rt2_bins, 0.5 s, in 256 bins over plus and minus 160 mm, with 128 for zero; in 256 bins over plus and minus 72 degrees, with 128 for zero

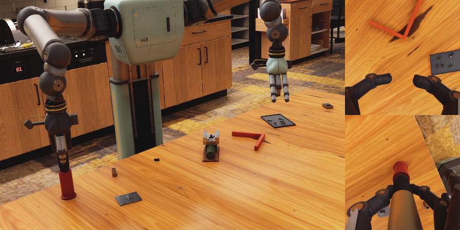R 527 -559 135, -4 0 -100, -96 27 4, 19, tips 0 -20 144, 23 77 145, 0 17 145, -23 78 145. L 575 260 177, 0 -1 -100, -82 57 -1, 32, tips 0 26 129, 23 -102 129, 0 -24 130, -23 -102 129. Base. Camera 1766 -872 660, -82 47 -32, 51 86 -6

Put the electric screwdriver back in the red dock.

0 127 128 127 128 128 128 158 128 95 137 128 139 122 128 171 146 128 140 121 128 128 128 128 128 128 190 128 128 128 128 128 128 128 128 128 128 128 128 128 128 128
